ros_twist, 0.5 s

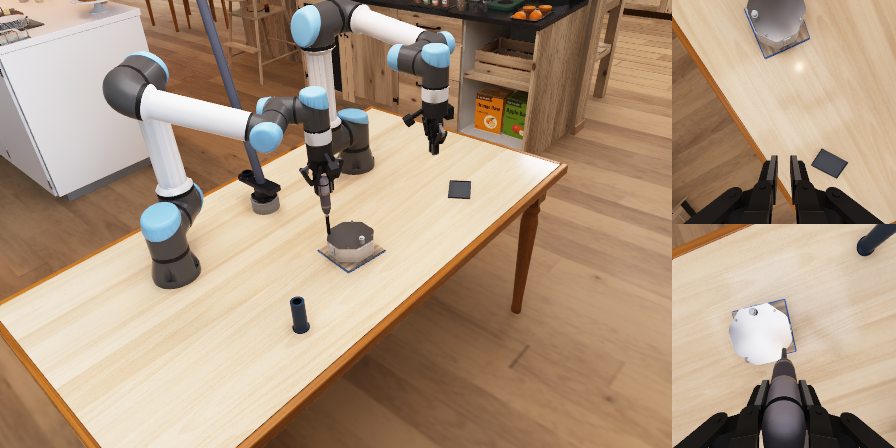R 362 -38 241, 2 0 -100, -35 -94 0, 31. L 540 261 301, 1 0 -100, -87 50 -1, 13. Camera 1403 -985 1093, -59 56 -58, 72 69 -8

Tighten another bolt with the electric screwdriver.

right_twist: {linear: {x: 0.000, y: -0.001, z: -0.004}, angular: {x: 0.00, y: 0.00, z: 0.00}}
right_gripper: {position: 0.021}
left_twist: {linear: {x: 0.000, y: 0.000, z: 0.000}, angular: {x: 0.00, y: 0.00, z: 0.00}}
left_gripper: {position: 0.013}
